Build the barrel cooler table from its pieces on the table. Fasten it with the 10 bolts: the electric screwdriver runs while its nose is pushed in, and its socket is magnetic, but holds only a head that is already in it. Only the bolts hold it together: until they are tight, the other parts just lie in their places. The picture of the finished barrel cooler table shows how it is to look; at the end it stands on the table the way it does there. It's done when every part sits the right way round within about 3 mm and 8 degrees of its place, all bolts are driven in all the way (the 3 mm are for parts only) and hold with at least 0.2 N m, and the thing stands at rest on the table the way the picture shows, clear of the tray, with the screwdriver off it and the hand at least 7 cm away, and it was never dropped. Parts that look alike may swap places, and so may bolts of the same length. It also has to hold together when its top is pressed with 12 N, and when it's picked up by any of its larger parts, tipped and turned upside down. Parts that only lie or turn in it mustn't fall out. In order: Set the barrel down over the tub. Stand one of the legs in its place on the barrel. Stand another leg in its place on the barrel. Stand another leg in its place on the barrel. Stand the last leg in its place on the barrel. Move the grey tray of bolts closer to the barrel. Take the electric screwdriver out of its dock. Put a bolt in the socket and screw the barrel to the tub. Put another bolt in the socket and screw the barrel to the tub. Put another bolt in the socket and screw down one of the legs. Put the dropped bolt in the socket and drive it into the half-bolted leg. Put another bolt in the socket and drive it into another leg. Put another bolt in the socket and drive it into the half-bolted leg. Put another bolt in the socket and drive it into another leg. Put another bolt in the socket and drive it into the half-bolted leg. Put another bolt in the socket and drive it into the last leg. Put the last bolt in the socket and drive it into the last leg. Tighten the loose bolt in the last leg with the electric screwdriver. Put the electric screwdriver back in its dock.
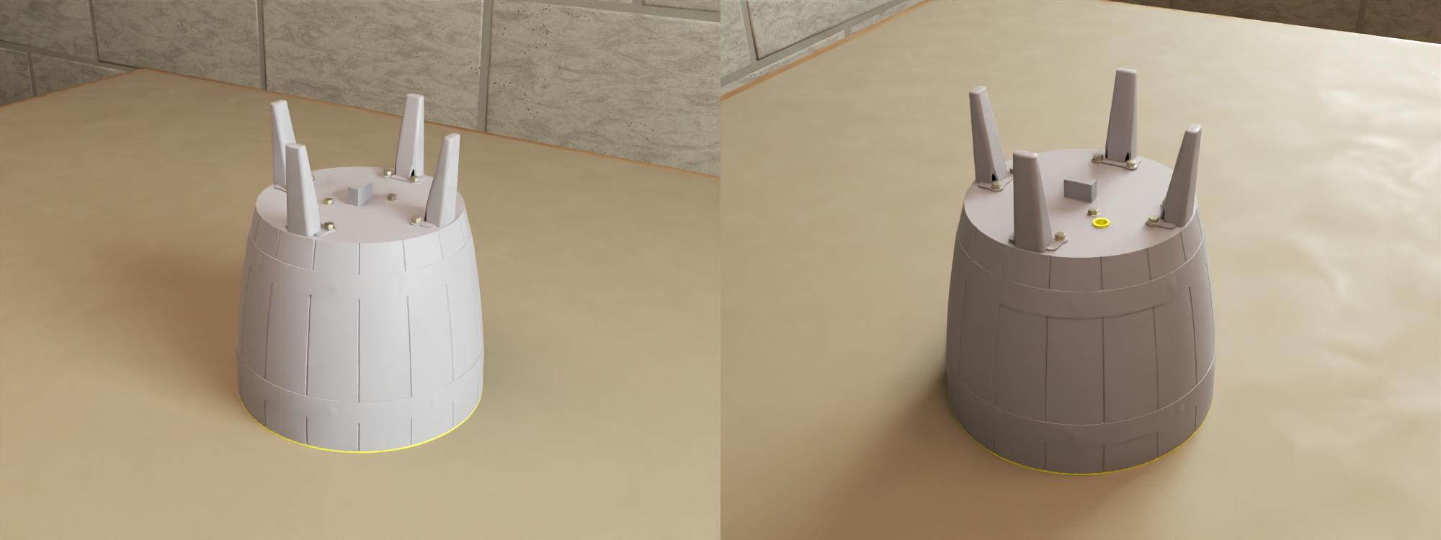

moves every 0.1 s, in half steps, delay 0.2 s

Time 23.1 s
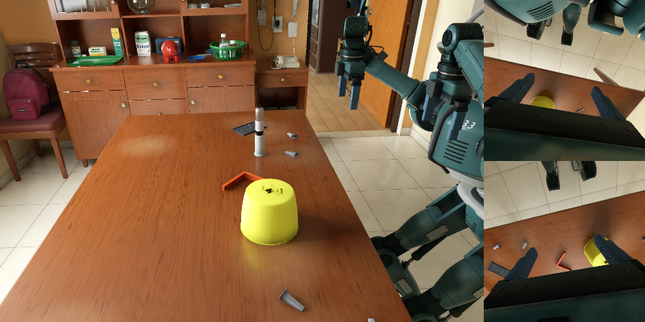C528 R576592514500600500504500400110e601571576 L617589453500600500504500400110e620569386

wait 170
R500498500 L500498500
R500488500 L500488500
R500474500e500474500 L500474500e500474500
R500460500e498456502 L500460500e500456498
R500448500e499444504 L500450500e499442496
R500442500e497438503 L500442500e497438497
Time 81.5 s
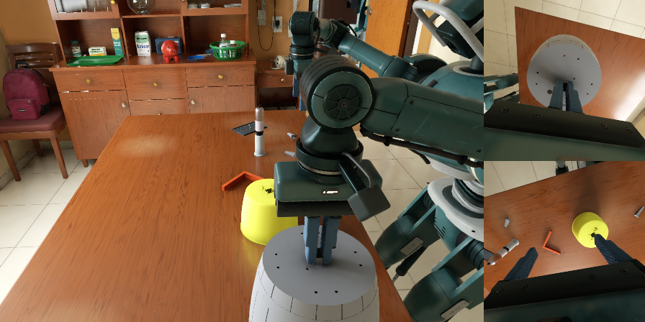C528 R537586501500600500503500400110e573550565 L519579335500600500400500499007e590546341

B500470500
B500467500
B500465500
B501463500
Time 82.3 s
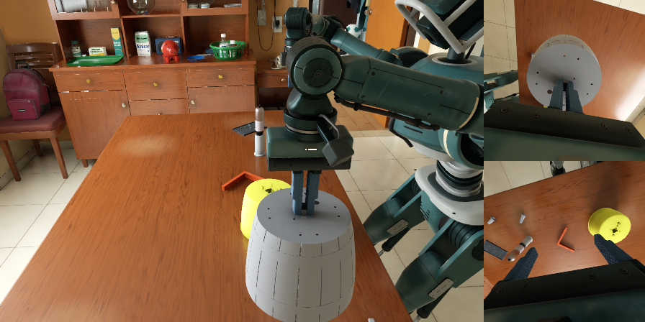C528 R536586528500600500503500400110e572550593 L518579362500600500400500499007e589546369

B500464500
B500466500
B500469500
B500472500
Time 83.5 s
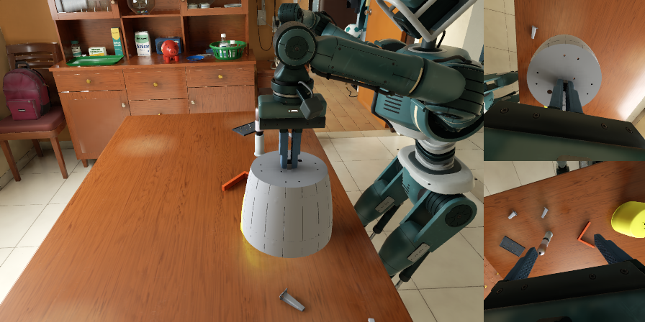C528 R535586559500600500503500400110e571550622 L517579393500600500400500499007e588546397

hold
hold
hold
hold
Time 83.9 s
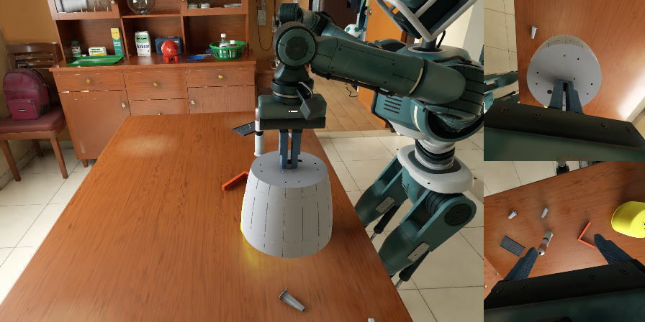C528 R535586559500600500503500400110e571550622 L517579393500600500400500499007e588546397

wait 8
L503502505500504500500
L506504517500510500500
L511512534500522500500
L520520555500536500500
L527528570500548500500
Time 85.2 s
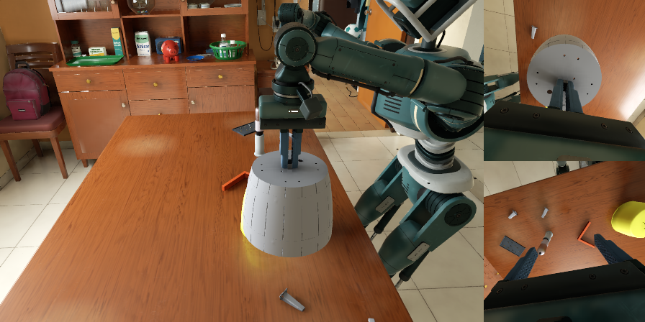C528 R535586559500600500503500400110e571550622 L517579394500600500400500503007e589547397

L532532581502554500500
L533532585502558500500
L533532587502558500500
L533530587500558500500
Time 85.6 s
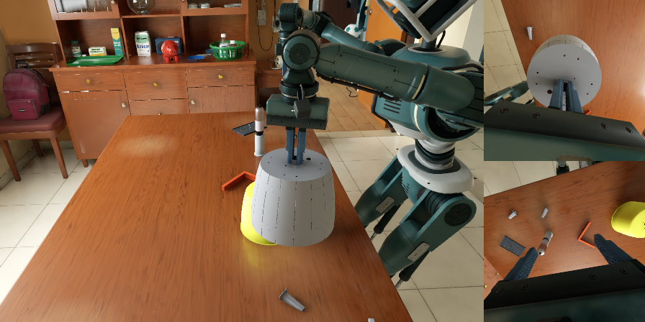C528 R535586559500600500503500400110e571550622 L522585408500600500406500534007e593549393

L533532589500558500500e500500500
L530528584502554500500
L524526575502548498500
L520522563500540500500
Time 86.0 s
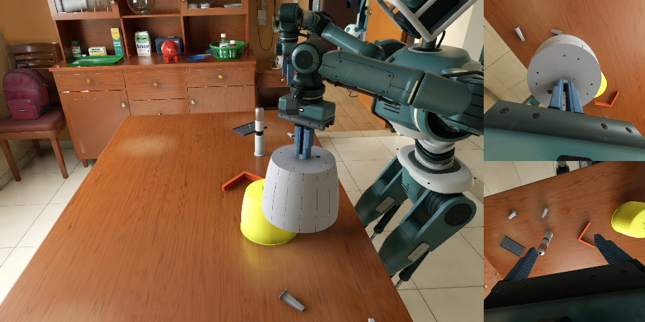C528 R535586559500600500503500400110e571550622 L529592426499600500429500570007e594551391

L517520550500532500500
L513514534502524500500
L509508521502514500500
L504504511500506500500
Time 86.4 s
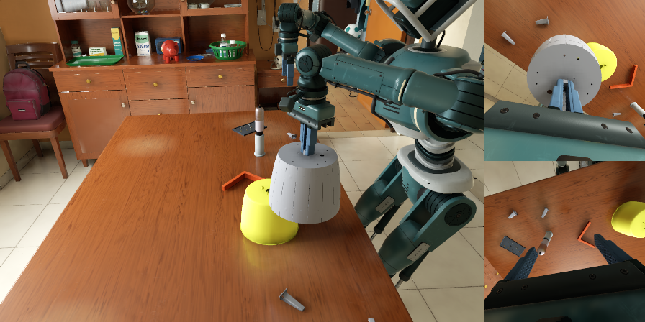C528 R535586559500600500503500400110e571550622 L534597440500600500453500588007e592551393

hold
L500500502500502500500
hold
hold
